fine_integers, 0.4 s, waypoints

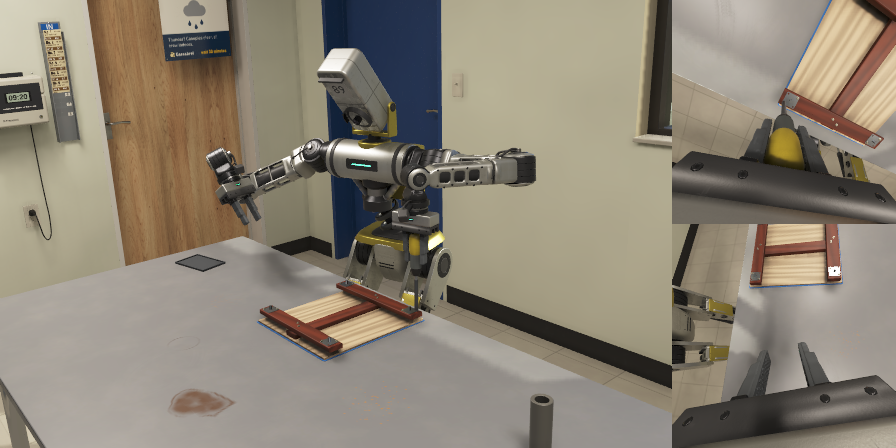R 379 -221 963, 0 58 -82, 100 0 0, 40. L 361 351 937, 2 0 -100, 0 -100 0, 34. Base. Camera 1758 1256 1529, -74 -61 -29, -63 78 -5
37903,-22087,96332,-18679,-18704,-5890,3963,36136,35084,93695,31397,40,236,3404,0,0,0

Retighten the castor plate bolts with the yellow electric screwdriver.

37932,-22068,96324,-18682,-18704,-5882,3963,36134,35092,93412,31366,28,258,2,-5,-12,-2
